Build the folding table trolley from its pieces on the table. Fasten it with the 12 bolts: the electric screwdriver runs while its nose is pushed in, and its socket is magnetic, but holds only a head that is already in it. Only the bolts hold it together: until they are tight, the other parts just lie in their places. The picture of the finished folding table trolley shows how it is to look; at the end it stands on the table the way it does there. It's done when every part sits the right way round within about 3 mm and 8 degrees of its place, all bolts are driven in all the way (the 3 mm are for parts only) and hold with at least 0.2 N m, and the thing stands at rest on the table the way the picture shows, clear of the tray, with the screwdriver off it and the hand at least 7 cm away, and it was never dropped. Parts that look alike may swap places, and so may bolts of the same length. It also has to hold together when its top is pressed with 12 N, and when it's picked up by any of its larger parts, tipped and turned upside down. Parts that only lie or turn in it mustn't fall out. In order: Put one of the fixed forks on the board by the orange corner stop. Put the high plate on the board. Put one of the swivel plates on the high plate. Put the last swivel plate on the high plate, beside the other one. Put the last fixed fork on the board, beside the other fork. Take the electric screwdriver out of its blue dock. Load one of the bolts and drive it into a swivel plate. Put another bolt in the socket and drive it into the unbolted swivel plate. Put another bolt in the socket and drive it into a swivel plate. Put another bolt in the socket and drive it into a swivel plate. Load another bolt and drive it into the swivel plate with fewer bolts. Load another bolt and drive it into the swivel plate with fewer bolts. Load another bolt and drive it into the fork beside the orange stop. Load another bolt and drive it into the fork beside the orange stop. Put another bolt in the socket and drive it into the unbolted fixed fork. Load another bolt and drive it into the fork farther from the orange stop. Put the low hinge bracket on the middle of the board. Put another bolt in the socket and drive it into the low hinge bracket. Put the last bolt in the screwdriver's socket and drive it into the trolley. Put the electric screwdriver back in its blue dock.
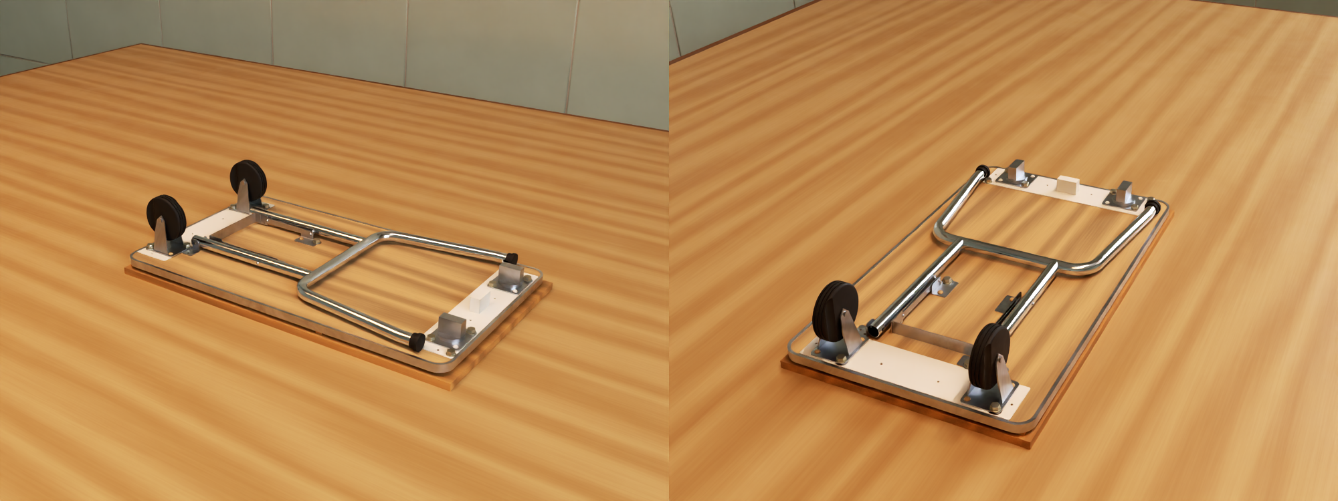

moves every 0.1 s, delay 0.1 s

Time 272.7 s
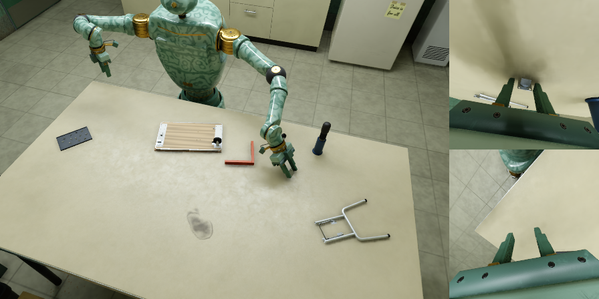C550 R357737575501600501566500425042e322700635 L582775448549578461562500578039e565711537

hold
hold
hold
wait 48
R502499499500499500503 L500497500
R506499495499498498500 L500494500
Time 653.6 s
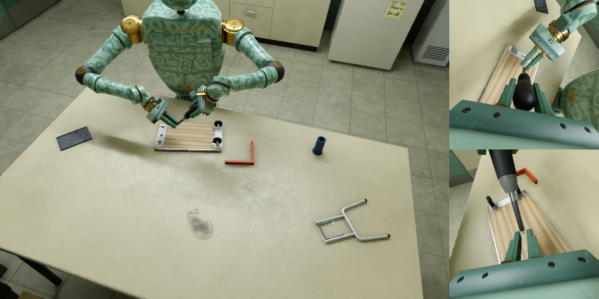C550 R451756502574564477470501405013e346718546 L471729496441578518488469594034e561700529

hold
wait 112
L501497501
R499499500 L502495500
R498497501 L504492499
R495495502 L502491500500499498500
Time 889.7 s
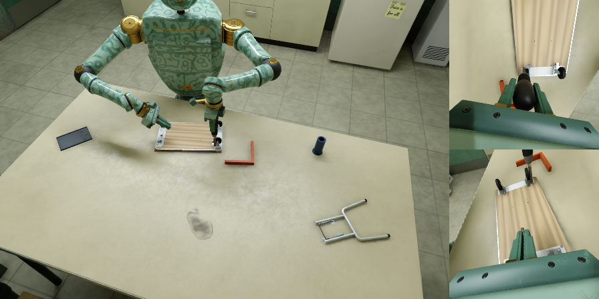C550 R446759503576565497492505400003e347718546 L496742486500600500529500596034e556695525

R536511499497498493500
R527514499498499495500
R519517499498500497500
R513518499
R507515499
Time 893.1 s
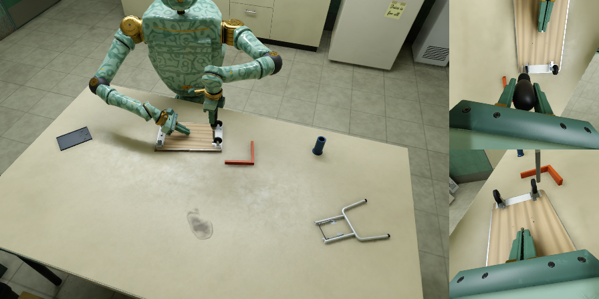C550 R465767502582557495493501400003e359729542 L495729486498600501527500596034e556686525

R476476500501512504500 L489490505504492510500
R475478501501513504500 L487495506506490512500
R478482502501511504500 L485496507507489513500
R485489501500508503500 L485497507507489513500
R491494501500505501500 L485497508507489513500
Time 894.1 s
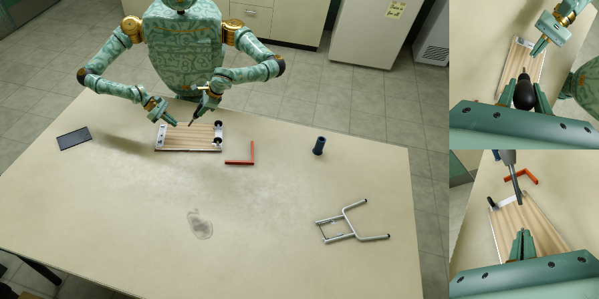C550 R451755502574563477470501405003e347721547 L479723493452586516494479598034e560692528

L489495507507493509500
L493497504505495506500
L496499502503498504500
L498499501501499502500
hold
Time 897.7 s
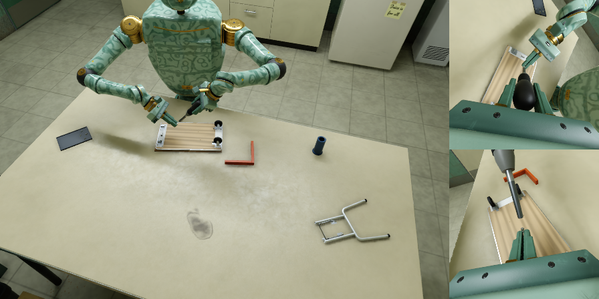C550 R451755502574563477470501405003e347721547 L474723495440578518488469594034e562697529

L494506503
L496504502
L497503502
L498503502
L498503502
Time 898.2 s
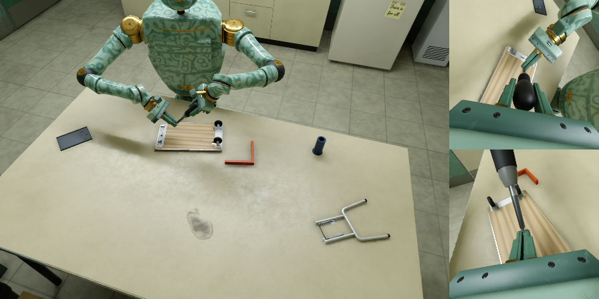C550 R451755502574563477470501405003e347721547 L471726496440578518488469594034e561699528

R500498500 L498503502
L497503503
L497503503
L497503503
L496504503
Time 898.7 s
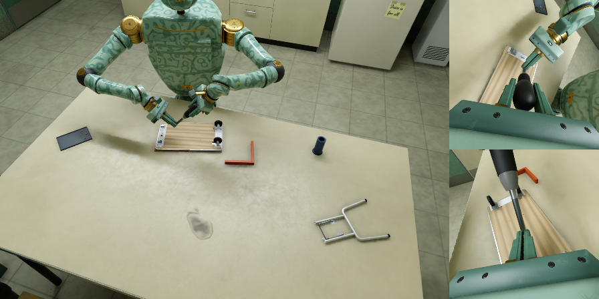C550 R451756502574564477470501405003e346721547 L470728497440578518488469594034e561700529

L496504503
L497504503
hold
hold
hold
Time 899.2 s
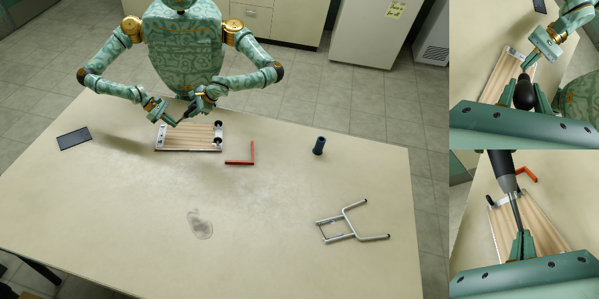C550 R451756502573564477469501405003e346721547 L469729497440578519488468594034e560700528

L499503501
L499503501
L499503501
hold
L498503501
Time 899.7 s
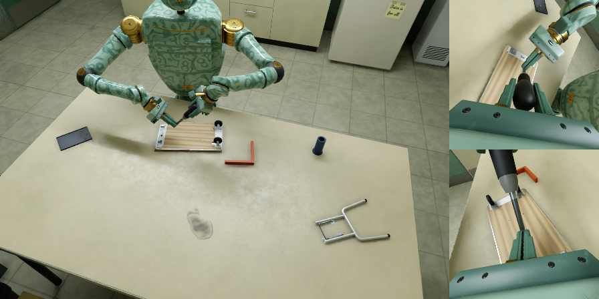C550 R451756502573564477469501405002e346721547 L470729497440578518488469594034e560700529

hold
L499502502
L501498502
L502495501
hold
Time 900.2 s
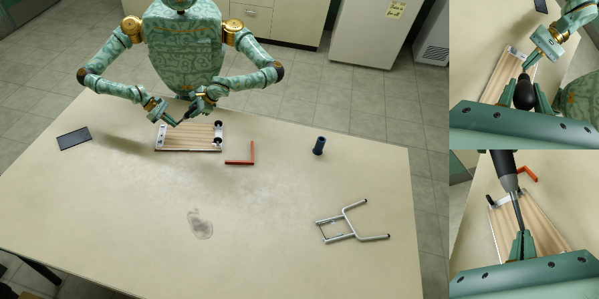C550 R451756502573564477470501405003e347720547 L470729497440578518488469594034e561700529

hold
hold
hold
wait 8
R501499501500500500510
hold
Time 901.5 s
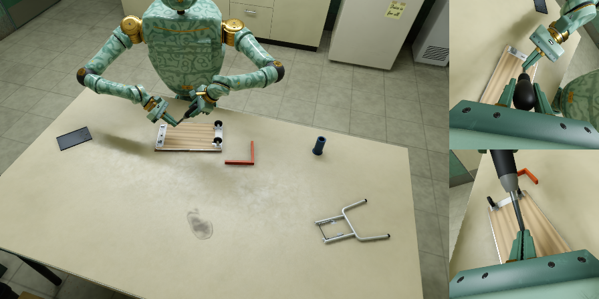C550 R451755502574563477470501405002e346720547 L470728497441578518488469594034e561700529

hold
L500498500
hold
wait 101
L502498500
L503496500
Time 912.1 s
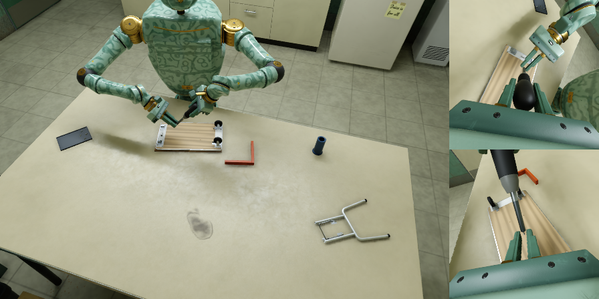C550 R451755502574563477470501405012e347721547 L470728497440578518488469594034e561700529

R498498501 L506493499
R496496501 L509490499500500499500
R490494503500499501500 L513490498499499497500
R484493504499498502503 L515491497499498494500
R475494505497497505500 L517493497499497491500
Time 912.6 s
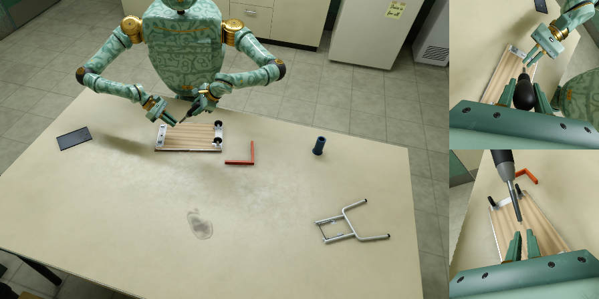C550 R449754503574564478470501405012e345719548 L474725496442579518487470594034e562697529

R467497505496495507497 L519495496499496488500
R459501505496492510500 L520497496498495485500
R453503503495490512497 L521498495498494484500
R450505504494489513500 L522499496497494484500
R450506504494489513500 L524498497497494484500
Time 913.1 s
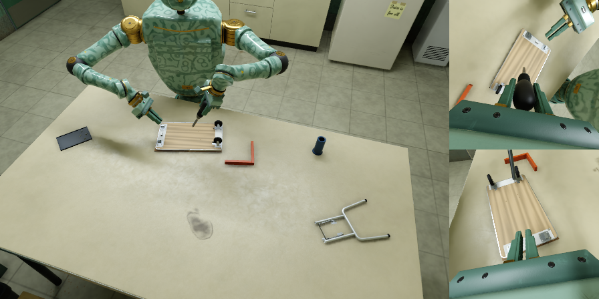C550 R430753505566572480482490402008e335710556 L484723493461591511473477593034e563688529

R451505504495488513500 L524498497497494485500
R449505503496488514500 L523498496497494485500
R450506502496488514500 L520499497497495485500
R450507501497487513500 L518500498497495487500
R450507501497487513500 L514502498497496490500
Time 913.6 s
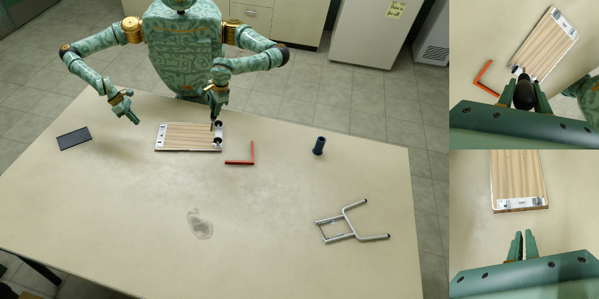C550 R403756506551585485507478403008e327702567 L497723491488599503458492590034e563680530

R451507502497487513500 L511504499498498493500
R451506502498487513500 L506504500499499496500
R450506502499486513500 L502503500
R448506502499486512500 L500502500
R447506503499486512500
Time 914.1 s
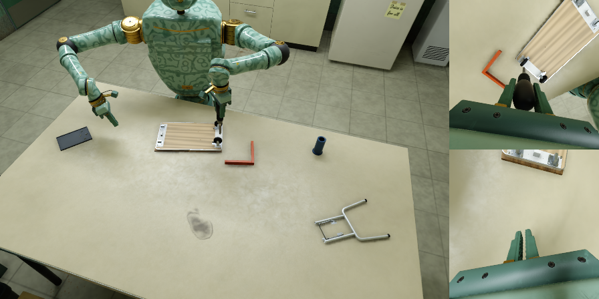C550 R377760506534594491536478409008e323697574 L502726490500600500453500589034e563678530

R448506504500486512500e497492507
R449506504501486512500
R448505503501486512500 L501498501500500499500
R449504503501486512500
R453505503502487511500
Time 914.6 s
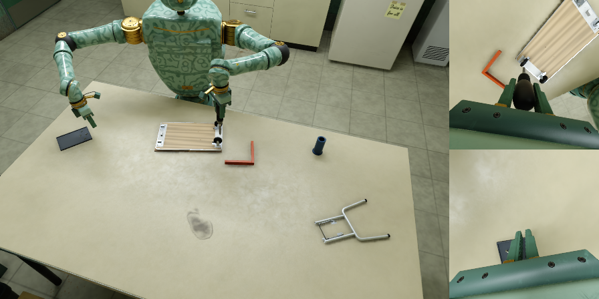C550 R349763507515599497562488422008e322694578 L502726490500600500453500589034e563678530

R460507502502489509500
R471510501501492507500 L500499500
R482512501500495505500
R492511501500497503500
R498507500
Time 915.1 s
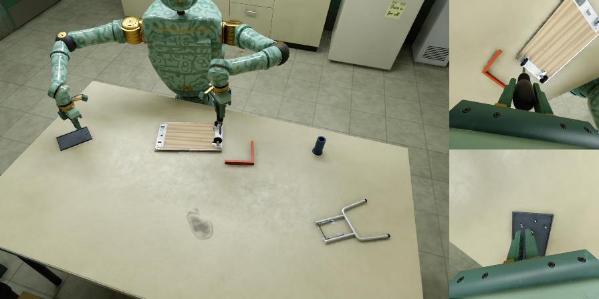C550 R330767508502600500575499434008e322695579 L502726490501600500454500589034e562678530

R500504500
hold
hold
hold
hold
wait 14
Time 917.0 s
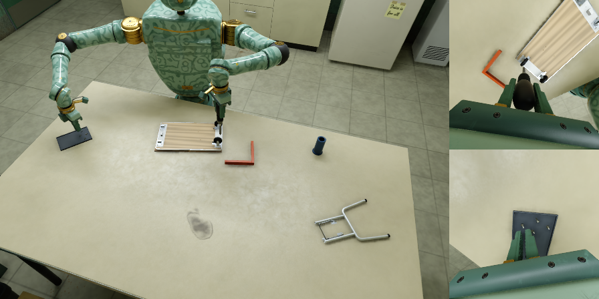C550 R330770508500600500576500435008e322695578 L502726490500600500454500589034e562678530

hold
hold
hold
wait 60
L500499501
R499500500500499500500 L500501501
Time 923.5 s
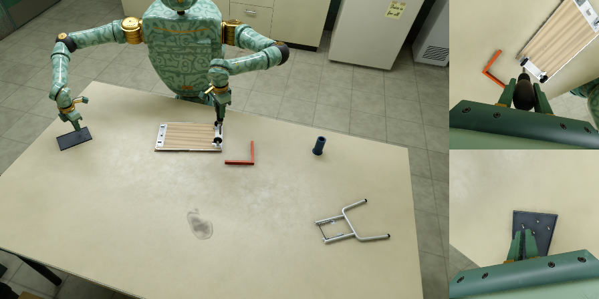C550 R330770508500600500576500435008e322695578 L502726490501600500454500589034e562678530

R499502500 L500504502
R500505500500498500500 L500508502
R501507501500497500500 L500511502
R501508500500497500500 L500514501
R500508500500498500500 L500516500
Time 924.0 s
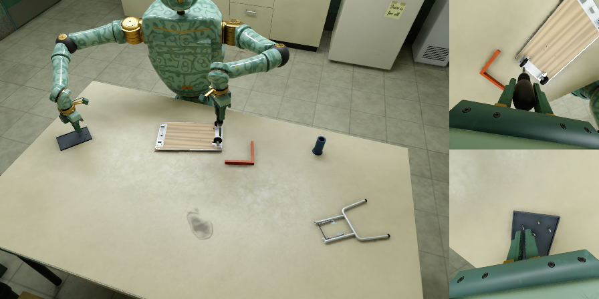C550 R330772508501600501578500438008e322696577 L502731491501600500454500589034e563680530

R500507500 L501515500
R500505500 L501513501
R500503500 L501509501
R500501501499499500497 L500507501
L500504500
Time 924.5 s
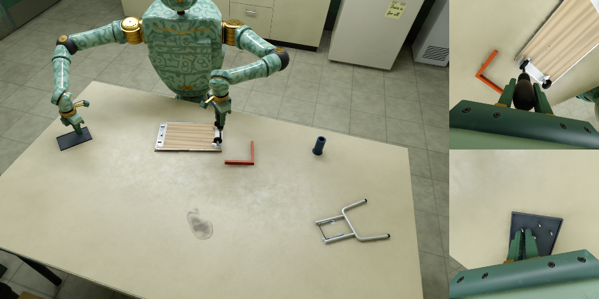C550 R330775507500600501579500439008e322697576 L502738491501600500454500589034e563685530

R500499501500500500500 L500501500
L500500499
hold
L501499500
L502499501
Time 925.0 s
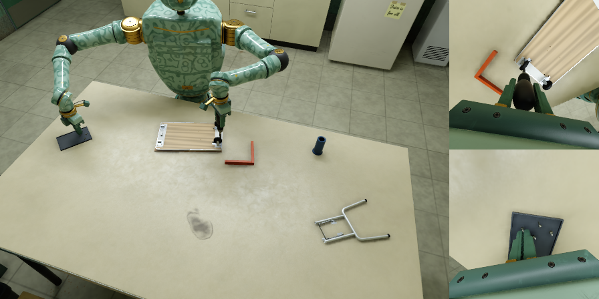C550 R330775507500600501580500439002e322697576 L502740490501600500454500589034e563686529

L501499502
L499499502
L498500501
L498500500
L499499499
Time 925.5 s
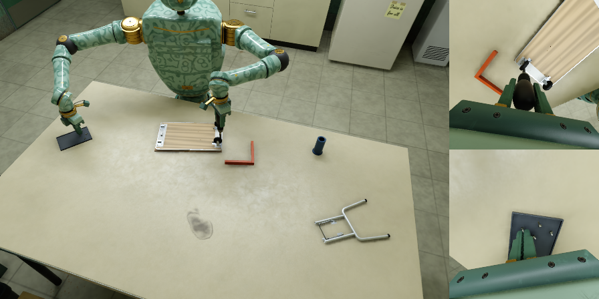C550 R330775507500600501580500439002e322697576 L502740491501600500454501589034e563686530

L500498499
L501499500
L501500501
hold
hold
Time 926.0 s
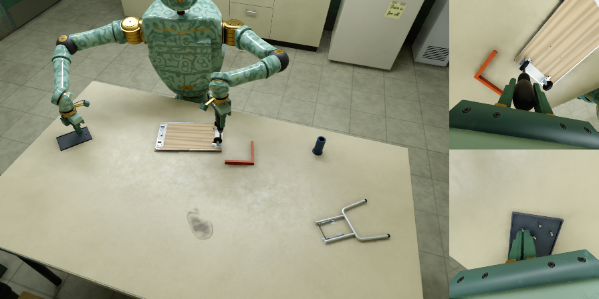C550 R330775507500600500580500439002e322697576 L502740490501600500454500589034e563686529

hold
hold
hold
hold
hold
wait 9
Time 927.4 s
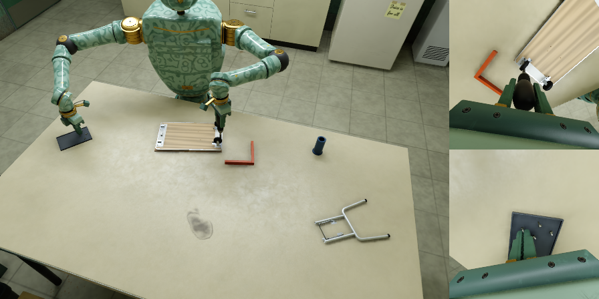C550 R330775507500600501580500439002e322697576 L502740490501600500454500589034e563686530

hold
hold
hold
hold
hold
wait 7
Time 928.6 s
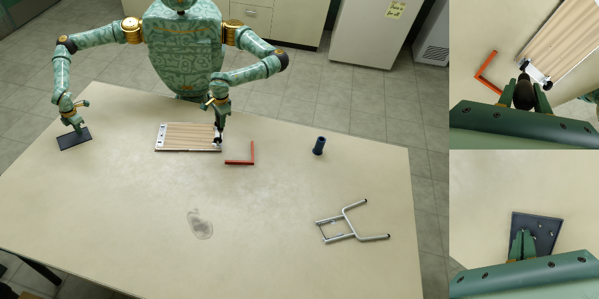C550 R330775507500600501580500439002e322697576 L502740490501600500454500589034e563686530

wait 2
R500498501
R501495501 L500500500
R504490500500501499500 L500501501
R508486500500502498500 L500501501
R517485500500503496500 L500502501
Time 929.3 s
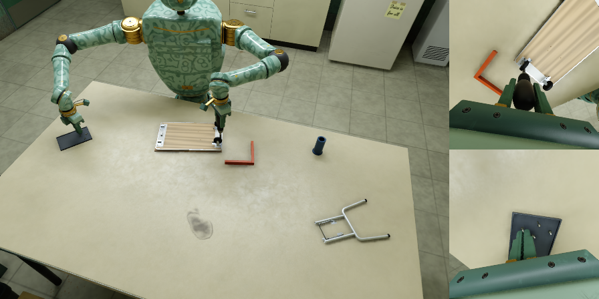C550 R331773507501600500579499439002e322697577 L502741490501600500454500589034e563687530

R526486499500505495500 L500503500
R536487499501508493500 L500504500
R544487498501509491500 L500504500
R547490498501509490500 L500505500
R548492498501510489500 L499505500
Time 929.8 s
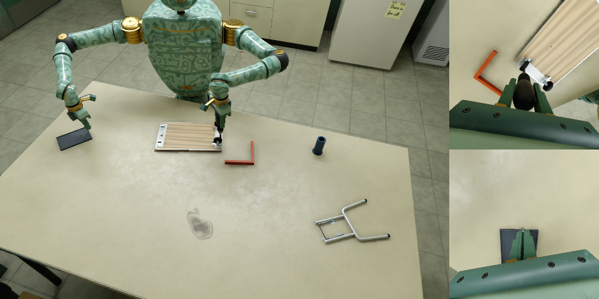C550 R346766507512599500571492430002e322696576 L502741490501600500454501589034e563687529

R548494498502510489500 L499505501
R550494498502510489500e504501489 L500505501500500501500
R550495497502510490500
R551494496502509490500 L500505500
R552494496503509489500 L500506500
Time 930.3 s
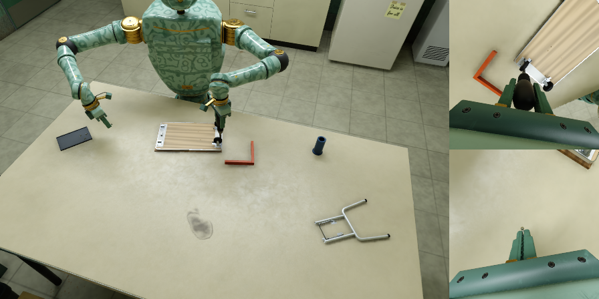C550 R372762506530595500555482418002e324697571 L502742491501600500453501589034e563687530

R551493496503510489500 L500506501
R553493497504510489500
R552494498504509489500 L500507501
R551496499504509489500
R550497499504509489500
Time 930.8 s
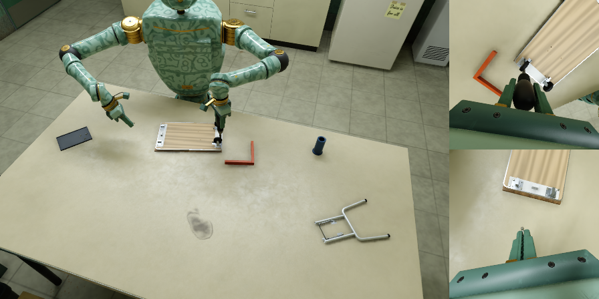C550 R400759505548588499536480409002e329702561 L502742491500600499453501589034e563687530

R551498498505508489500
R552498497505508488500 L500506501
R551498496505508489500
R549499495505508489500e520515482 L500506500
R548502494506508489500
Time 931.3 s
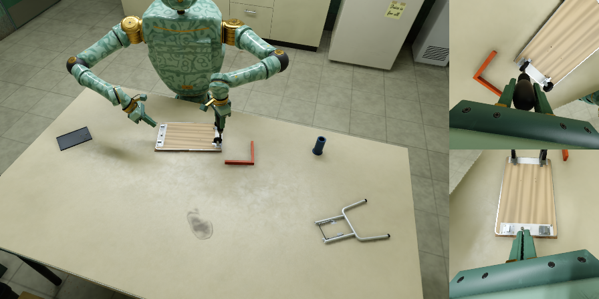C550 R428758504564577499517484403002e338711551 L502742491500600499453501589034e563687530

R549504495506508489500
R548505497506508489500
R547504498507507489500
R543506497506506491500
R538510496504505493500
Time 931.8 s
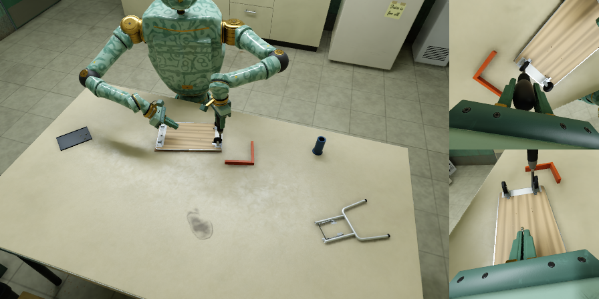C550 R454760503578563498501495400002e352722543 L502742491500600499453501588034e563687530

R530515497503504494500
R522518497
R513518498500501499500 L500505500
R507516500
R502512500
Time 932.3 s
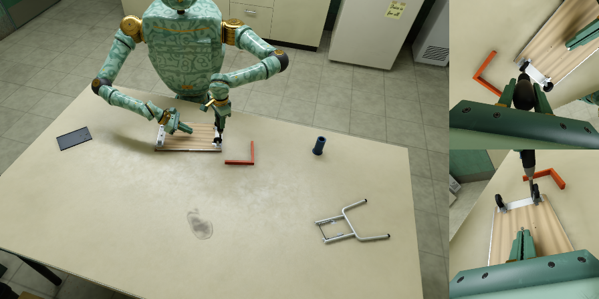C550 R469767502582557497496501400002e363730541 L502742490500600500453501588034e563688530

R501508499 L500505501
R501505500
hold
R500501500
hold
